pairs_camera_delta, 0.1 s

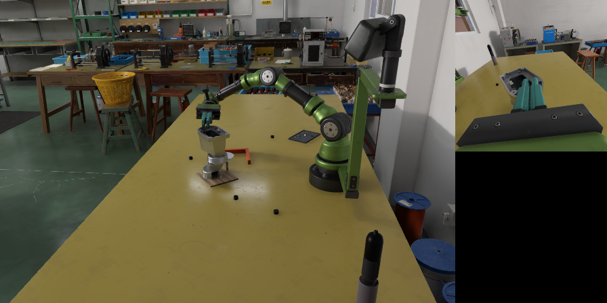R -83 -111 1385, -6 52 -85, -100 -5 4, 6. Camera 648, -4 -92 -39

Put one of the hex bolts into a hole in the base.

grip=+15
